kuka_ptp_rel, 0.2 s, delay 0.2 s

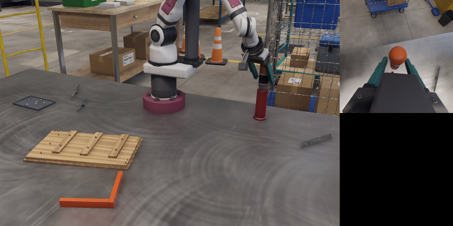R joints -73 23 117 33 60 -141, -34 377 921, -56 19 -81, 31 95 0, 50. Camera 1176 582 1318, -82 -39 -41, -42 91 -1

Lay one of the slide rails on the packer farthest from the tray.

PTP_REL {A1 2.83, A2 -2.30, A3 -1.91, A4 -4.72, A5 5.36, A6 0.10}
